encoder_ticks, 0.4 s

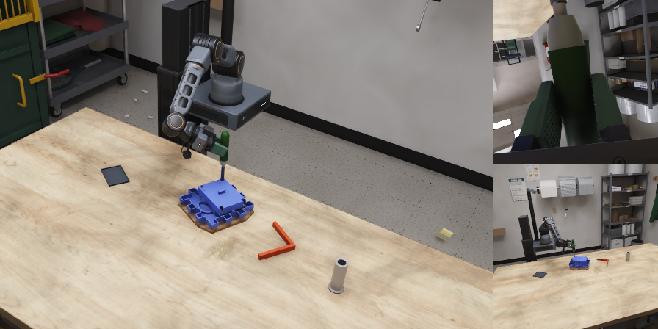R joints 76 53 73 60 88 51, 339 -464 956, 79 45 -42, -50 87 0, 30. Torso joints 480. Base. Camera 1179 -1848 1964, -39 74 -55, 85 51 8
2918,2649,2882,2736,3046,2626,30,480,0,0,2048

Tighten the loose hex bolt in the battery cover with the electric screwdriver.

2916,2653,2865,2726,3062,2636,0,480,0,0,2048
